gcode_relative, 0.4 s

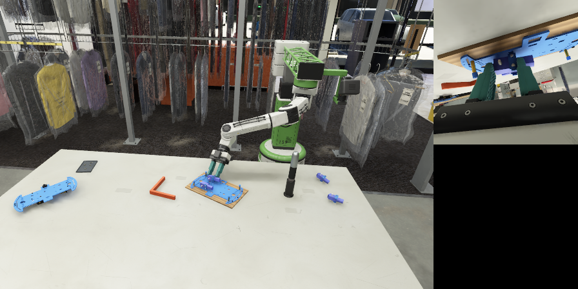R 869 -508 42, 70 -28 -66, 46 88 12, 37. Base. Camera 2006 -404 810, -88 -7 -46, -9 100 2

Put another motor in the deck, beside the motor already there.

G91 G1 X-2.2 Y0.0 Z-0.8 A0.0 B-0.1 C0.0 S25.5
